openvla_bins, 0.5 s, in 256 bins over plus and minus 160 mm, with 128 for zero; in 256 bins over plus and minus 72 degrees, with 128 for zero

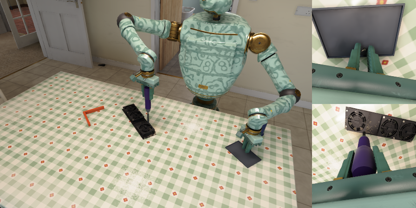R -43 -43 1113, -1 82 57, -80 -35 49, 37. L 454 226 1077, 0 81 58, -23 -57 79, 16. Base. Camera 821, 1 -81 -58

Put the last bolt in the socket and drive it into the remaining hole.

127 129 128 128 128 128 63 128 128 128 128 128 128 36 128 128 128
